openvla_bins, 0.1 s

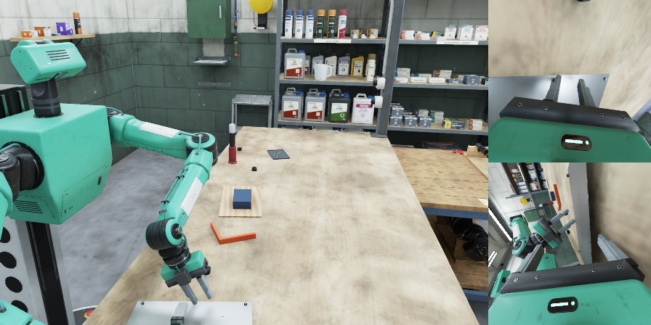R -135 378 858, 1 -11 99, 0 99 11, 110. L -115 358 1037, 41 86 31, 91 -39 -15, 34. Base. Camera 720, 0 -94 -35

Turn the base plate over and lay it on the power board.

128 127 132 128 128 128 255 128 128 128 128 128 128 78 128 128 128
